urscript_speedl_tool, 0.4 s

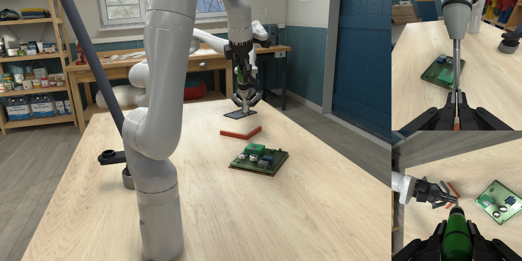R 147 206 1092, 10 88 46, 18 44 -88, 37. L 169 366 1201, -15 59 -79, -98 0 19, 2. Camera 1265, -2 34 94, 100 7 0

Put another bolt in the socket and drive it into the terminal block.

speedl(in_tool([0.000, 0.000, 0.000, 0.00, 0.00, 0.00]), a=5) # right
rq_move(170) # right
speedl(in_tool([0.007, 0.001, -0.001, 0.00, 0.00, 0.00]), a=5) # left
rq_move(255) # left
